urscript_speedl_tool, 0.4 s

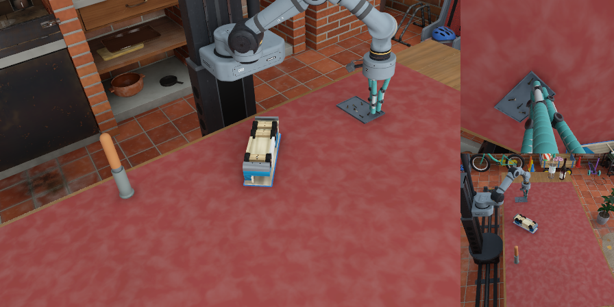R 397 872 1246, 0 100 0, 48 -1 -88, 11. Base. Camera 906, -8 63 77, 99 13 0

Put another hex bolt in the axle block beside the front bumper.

speedl(in_tool([-0.033, -0.023, 0.016, 0.02, 0.01, -0.06]), a=5)
rq_move(233)
set_base([0.000, 0.000, 0.000])
